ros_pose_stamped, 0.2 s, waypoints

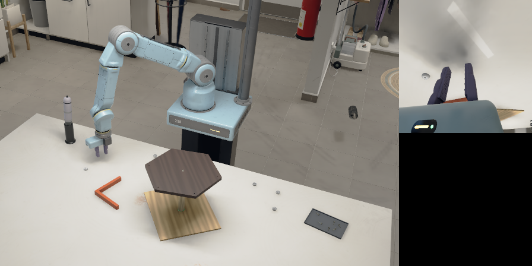R 426 -295 34, 0 0 -100, -87 50 0, 28. Base. Camera 1853 623 1266, -79 -27 -56, -36 93 6
pose: {position: {x: 0.4256, y: -0.2955, z: 0.0345}, orientation: {x: -0.500, y: 0.866, z: 0.000, w: 0.001}}
gripper: {position: 0.0282}
base: {forward: 0.0000, left: 0.0000, turn_left: 0.000}

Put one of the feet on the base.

pose: {position: {x: 0.4257, y: -0.2956, z: 0.0346}, orientation: {x: -0.500, y: 0.866, z: 0.000, w: 0.001}}
